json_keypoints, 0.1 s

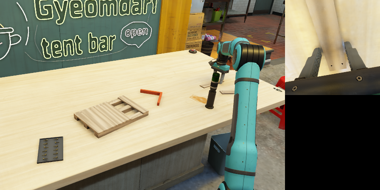R 687 -622 14, 0 -1 -100, 100 -1 0, 48. Base. Camera -257 784 725, 68 -56 -47, -60 -80 7
{"arm": {"points": [686.7, -620.8, 134.2, 653.2, -621.1, 14.2, 720.7, -622.0, 14.3]}, "base": [0.0, 0.0, 0.000]}

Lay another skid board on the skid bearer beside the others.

{"arm": {"points": [686.7, -621.4, 134.4, 666.0, -621.8, 14.4, 707.6, -622.3, 14.4]}, "base": [0.0, -0.1, 0.000]}
